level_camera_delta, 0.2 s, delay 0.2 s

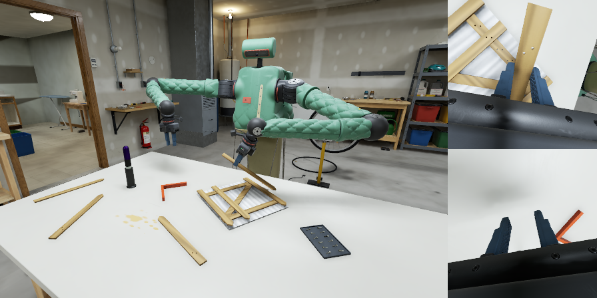R -311 361 1227, 5 100 -4, 87 -6 -49, 38. L 65 390 995, -39 89 24, 42 -6 91, 26. Base. Camera 539, 0 31 95, 100 0 0

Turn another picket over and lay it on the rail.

R494507506504500506500 L515552490471545477474
